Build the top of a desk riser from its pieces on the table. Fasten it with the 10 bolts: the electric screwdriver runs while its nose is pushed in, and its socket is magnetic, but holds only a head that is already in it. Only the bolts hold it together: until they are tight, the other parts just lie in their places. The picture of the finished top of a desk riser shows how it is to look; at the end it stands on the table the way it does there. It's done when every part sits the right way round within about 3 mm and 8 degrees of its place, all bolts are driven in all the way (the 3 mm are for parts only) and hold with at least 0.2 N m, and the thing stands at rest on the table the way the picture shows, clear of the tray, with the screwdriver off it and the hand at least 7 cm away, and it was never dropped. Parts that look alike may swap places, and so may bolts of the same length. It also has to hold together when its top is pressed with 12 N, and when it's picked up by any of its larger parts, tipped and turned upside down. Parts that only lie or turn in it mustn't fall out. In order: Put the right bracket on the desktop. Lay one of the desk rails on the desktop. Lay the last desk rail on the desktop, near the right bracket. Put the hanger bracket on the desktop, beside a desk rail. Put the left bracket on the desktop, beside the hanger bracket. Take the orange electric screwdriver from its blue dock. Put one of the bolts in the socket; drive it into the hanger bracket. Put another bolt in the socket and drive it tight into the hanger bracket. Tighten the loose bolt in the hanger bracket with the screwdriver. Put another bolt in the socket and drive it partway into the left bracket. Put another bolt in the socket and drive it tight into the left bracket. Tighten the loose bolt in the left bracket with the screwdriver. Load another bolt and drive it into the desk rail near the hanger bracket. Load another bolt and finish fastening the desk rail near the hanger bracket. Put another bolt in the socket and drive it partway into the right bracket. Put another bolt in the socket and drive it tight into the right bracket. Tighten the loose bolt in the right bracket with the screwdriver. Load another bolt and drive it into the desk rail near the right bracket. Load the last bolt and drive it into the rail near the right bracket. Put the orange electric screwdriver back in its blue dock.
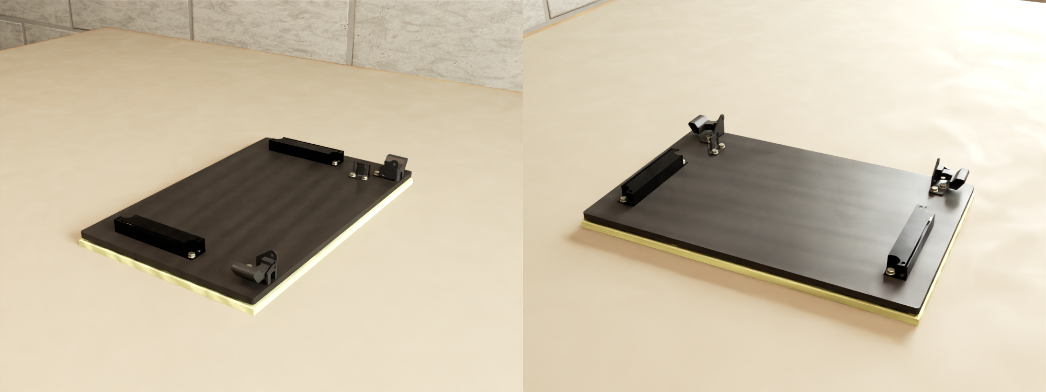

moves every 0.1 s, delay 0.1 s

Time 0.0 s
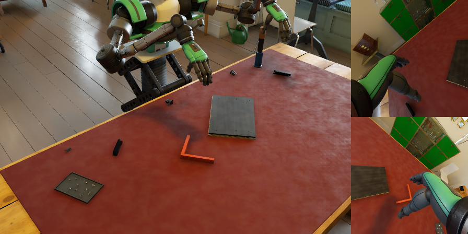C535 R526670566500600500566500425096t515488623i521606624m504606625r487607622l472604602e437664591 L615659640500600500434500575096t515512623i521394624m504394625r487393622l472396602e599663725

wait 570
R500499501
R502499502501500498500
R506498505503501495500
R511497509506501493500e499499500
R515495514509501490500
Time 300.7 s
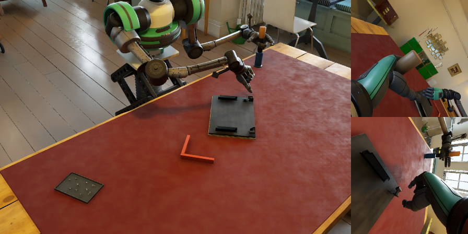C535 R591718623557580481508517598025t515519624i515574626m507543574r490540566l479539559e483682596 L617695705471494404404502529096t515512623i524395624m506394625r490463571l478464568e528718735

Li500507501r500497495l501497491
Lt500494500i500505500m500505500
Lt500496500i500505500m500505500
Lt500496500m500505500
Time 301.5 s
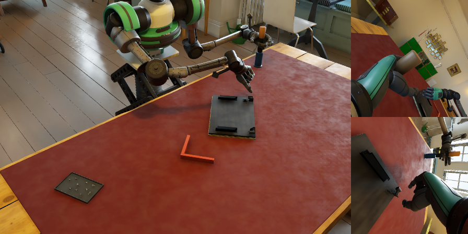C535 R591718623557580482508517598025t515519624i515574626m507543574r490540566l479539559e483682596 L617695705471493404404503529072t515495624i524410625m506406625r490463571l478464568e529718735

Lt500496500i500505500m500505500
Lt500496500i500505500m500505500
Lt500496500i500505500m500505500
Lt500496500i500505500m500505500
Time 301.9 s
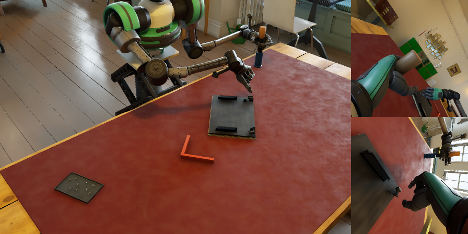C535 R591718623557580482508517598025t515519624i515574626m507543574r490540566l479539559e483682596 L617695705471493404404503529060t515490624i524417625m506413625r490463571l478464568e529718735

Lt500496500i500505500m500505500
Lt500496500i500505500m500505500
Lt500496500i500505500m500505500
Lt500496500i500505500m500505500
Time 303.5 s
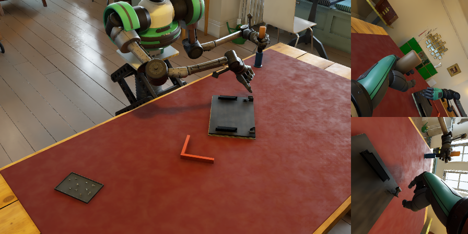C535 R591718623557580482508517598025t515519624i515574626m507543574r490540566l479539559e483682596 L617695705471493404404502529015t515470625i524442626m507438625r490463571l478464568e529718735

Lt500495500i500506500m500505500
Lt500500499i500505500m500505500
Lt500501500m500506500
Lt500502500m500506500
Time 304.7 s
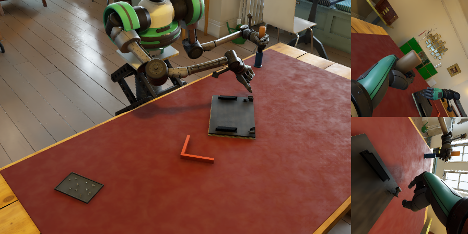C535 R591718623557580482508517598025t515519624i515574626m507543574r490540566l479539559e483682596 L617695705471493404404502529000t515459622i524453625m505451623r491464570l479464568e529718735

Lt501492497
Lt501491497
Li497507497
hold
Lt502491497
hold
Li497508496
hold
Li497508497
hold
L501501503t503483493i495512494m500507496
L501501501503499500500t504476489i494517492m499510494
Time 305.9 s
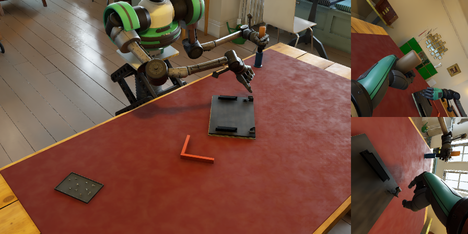C535 R591718623557580482508517598025t515519624i515574626m507543574r490540566l479539559e483682596 L617695705471493404404502529000t515458622i524452625m505451623r491465569l479464568e529718735

L501500499504499500500t504475488m499510494
L500499497504500500500t503475488i492516492m498511494r500497493
L500495497504500500500i493518491
L500489498
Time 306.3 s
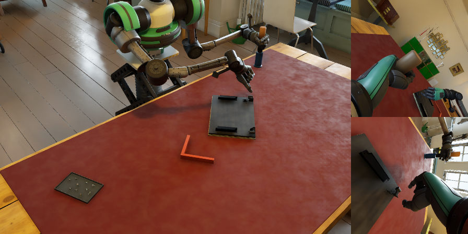C535 R591718623557580481508517598025t515519624i515574626m507543574r490540566l479539559e483682596 L617695704472496404404501528000t515457622i524453625m506453622r491465569l478465567e528718736

L499482499i493517491m499510494
L499475500501500500500
L499470500
L499467500
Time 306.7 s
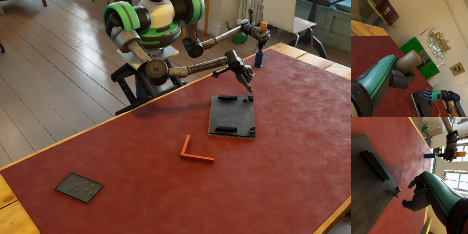C535 R591718623557580481508517598025t515519624i515574626m507543574r490540566l479539559e483682596 L617687704472498404404500528000t515456622i524454624m506454622r491465569l478465567e529717737

L499465500m499511494
L499464500
L500467501
L500474500
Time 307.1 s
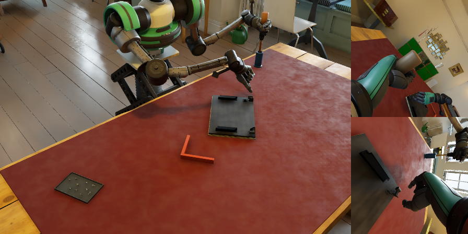C535 R591718623557580481508517598025t515519624i515574626m507543574r490540566l479539559e483682596 L617672704472498404404500528000t515456622i524454624m505454623r491465569l478465567e535715741

L500484500
L499492500
hold
hold
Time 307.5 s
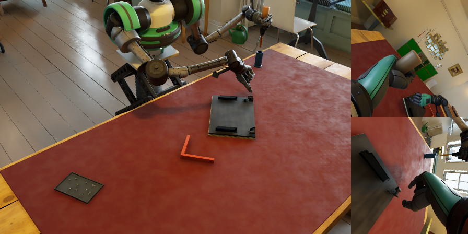C535 R591718623557580481508517598025t515519624i515574626m507543574r490540566l479539559e483682596 L617667704472498404404500528000t515456622i524454624m505454623r491465569l478465567e536714742

L500500500
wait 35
Li493517491
hold
hold
hold
Lt504477489
hold
hold
hold
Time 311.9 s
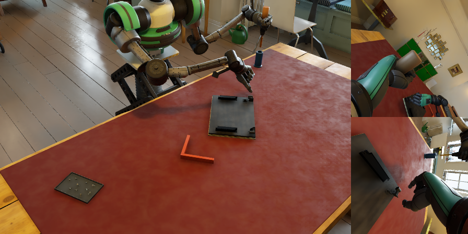C535 R591718623557580481508517598025t515519624i515574626m507543574r490540566l479539559e483682596 L617668704472497404404500528000t515456622i524454624m505454623r491465569l478465567e536714742

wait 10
Li492518490
hold
hold
hold
B500499500
B500493500
B500484500
B500473500
L496496497502500499500 B500464500
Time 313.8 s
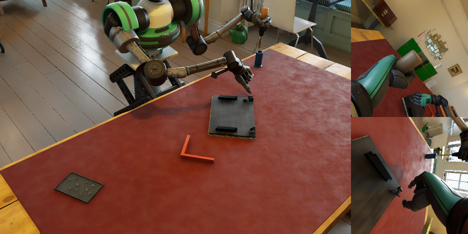C535 R588718621557580481508518598025t515519624i515574626m507543574r490540566l479539559e481682594 L614668702472497404404500528000t515456622i524454624m505454623r491465569l478465567e534714740

B500456500
B500449500
B500442500
B500436500
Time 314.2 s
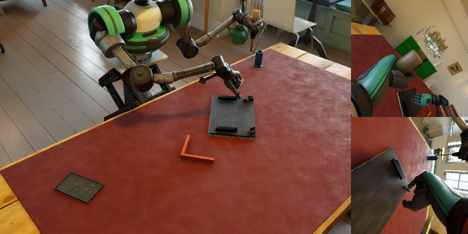C535 R574718608557580481508518598025t515519624i515574626m507543574r490540566l479539559e468682582 L599668688472498404404500528000t515456622i524454624m505454623r491465569l478465567e521714729

B500432500
B500430500
B500430499
B500431499
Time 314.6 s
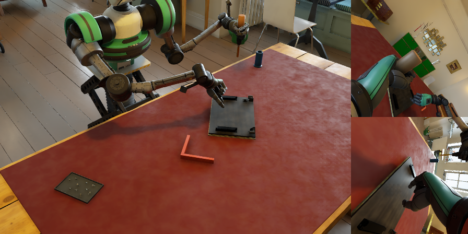C535 R552718589557580481508517598025t515519624i515574626m507543574r490540566l479539559e447682564 L578667669472498404404500528000t515456622i524454624m505454623r491465569l478465567e500714711

B500433500
B500436500
B500441500
B500447500
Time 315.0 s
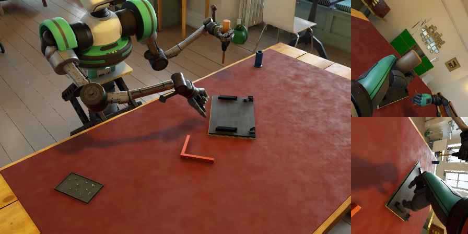C535 R531718570557580481508517598025t515519624i515574626m507543574r490540566l479539559e426682546 L557667651472498404404501528000t515456622i524454624m505454623r491465569l478465567e479714692

B500455500
B500464500
B500473500
B500483500
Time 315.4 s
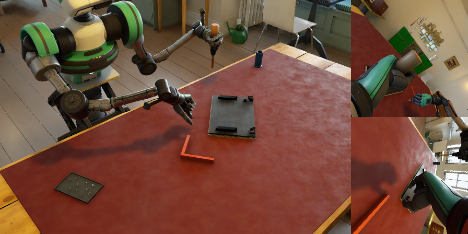C535 R518718558557580482508517598025t515519624i515574626m507543574r490540566l479539559e412682533 L544667639472498404404501528000t515456622i524454624m505454623r491465569l478465567e465714679

B500493500
hold
hold
hold
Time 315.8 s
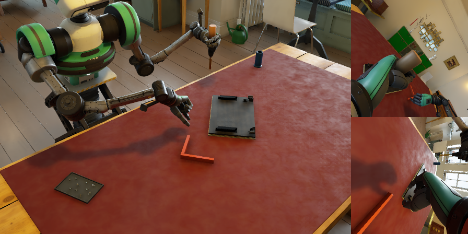C535 R516718557557580481508517598025t515519624i515574626m507543574r490540566l479539559e408682530 L542668638472498404404500528000t515456622i524454624m505454623r491465569l478465567e461714676

hold
hold
hold
hold
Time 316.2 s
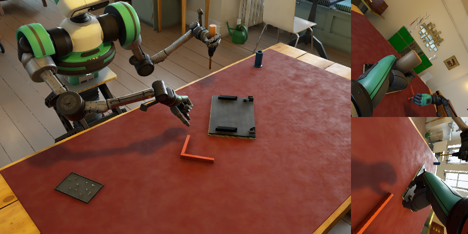C535 R516718557557580481508517598025t515519624i515574626m507543574r490540566l479539559e408682530 L542667637472498404404500528000t515456622i524454624m505454623r491465569l478465567e461714676

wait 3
Lt504478489
hold
Rt500497501i500504501
Rt500487501i500515501
Rt500477500i500523500
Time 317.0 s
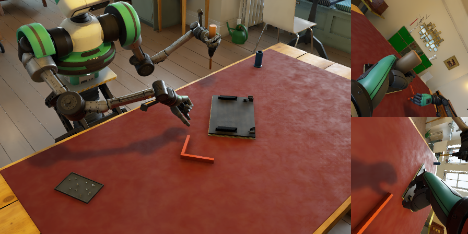C535 R516718557557580481508517598028t515517625i515577626m507543574r490540566l479539559e408682530 L542668638472498404404500528000t515456622i524454624m505454623r491465569l478465567e461714676

Rt500474498i500523498
Rt501481497i501517497
hold
hold
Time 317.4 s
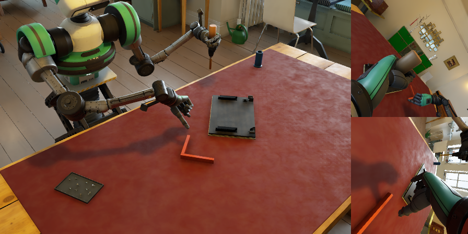C535 R516718557557580481508517598068t515490624i515604624m507543574r490540566l479539559e408682530 L542668638472498404404500528000t515456622i524454624m505454623r491465569l478465567e461714676

Rt500498500
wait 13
Li492518490
hold
hold
hold
Lt504478490
hold
hold
hold
hold
hold
hold
R496499497501502500500t500510502i500495502
R490500491503505501500t500516502i500489502
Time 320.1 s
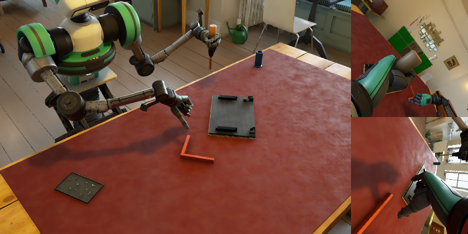C535 R516718557557580481508517598072t515488623i516606624m507543574r490540566l479539559e408682530 L542668638472498404404500528000t515456622i524454624m505454623r491465569l478465567e461714676

R481500483505510502500t500515499i500489501
R474500477507514503500t500510495i500489498
R469500472509516504500t500509489i500489491
R467501471509517504500t501511484i500487484
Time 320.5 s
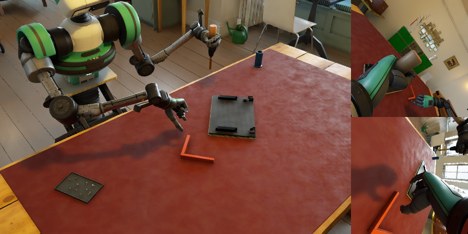C535 R509718551552583479520511597048t515505623i516592625m507543574r490540566l479539559e400685525 L542668638472498404404500528000t515456622i524454624m505454623r491465569l478465567e461714676

R468500470509517504500t501510487i501489485
R469500470509517504500t501511492i501490491
R468501469509517504500t500510497i501490497
R468501469509517504500t501512499i501489499
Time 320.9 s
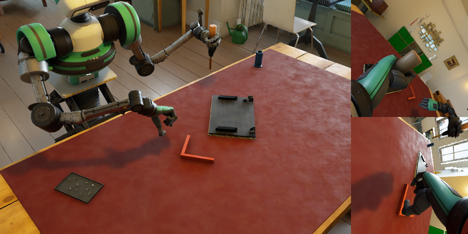C535 R495718538542588479543501590027t517518607i517576608m507543574r490540566l479539559e386689520 L542668638472498404404500528000t515456622i524454624m505454623r491465569l478465567e461714676

R468500469509517504500i501488500
R468501470509518505500i501495500
R467502470509518505500t500502500i500495500e466496493
R467502470509517504500i500499499
